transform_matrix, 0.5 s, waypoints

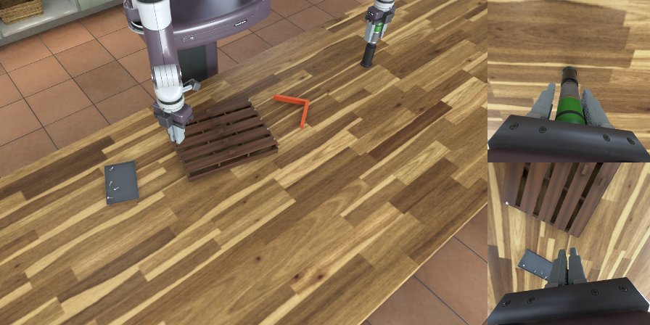R 370 -265 176, 1 0 -100, 87 50 1, 8. L 232 620 131, -1 0 -100, 2 100 0, 50. Base. Camera 1135 -516 1022, -54 33 -77, 52 86 1
right matrix: -0.499 0.867 0.007 0.370 0.867 0.499 0.004 -0.265 0.001 0.008 -1.000 0.176; gripper: 0.008
left matrix: -1.000 0.017 -0.006 0.232 0.017 1.000 0.002 0.620 0.006 0.002 -1.000 0.131; gripper: 0.050
base: 0.000 0.000 0.000

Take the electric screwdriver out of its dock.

right gripper: 0.009
left matrix: -1.000 0.017 0.000 0.231 0.017 1.000 0.003 0.621 0.000 0.003 -1.000 0.131; gripper: 0.000
